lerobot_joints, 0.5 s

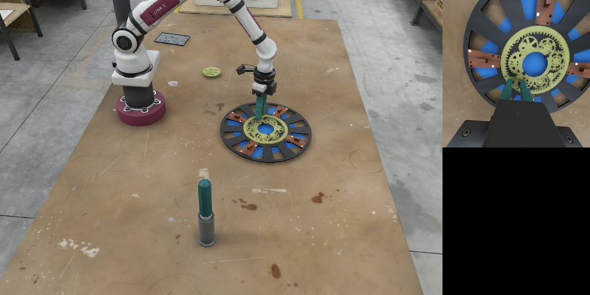R joints 1 45 98 -13 43 15, 424 -10 791, -1 -2 -100, -43 -90 2, 17. Camera 385 -996 1563, -7 72 -69, 100 10 0
{"j1.pos": 0.8, "j2.pos": 45.2, "j3.pos": 98.0, "j4.pos": -12.7, "j5.pos": 43.3, "j6.pos": 14.9, "grip.pos": 21}

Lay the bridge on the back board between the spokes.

{"j1.pos": 2.1, "j2.pos": 44.4, "j3.pos": 89.9, "j4.pos": -15.5, "j5.pos": 53.7, "j6.pos": 10.3, "grip.pos": 21}
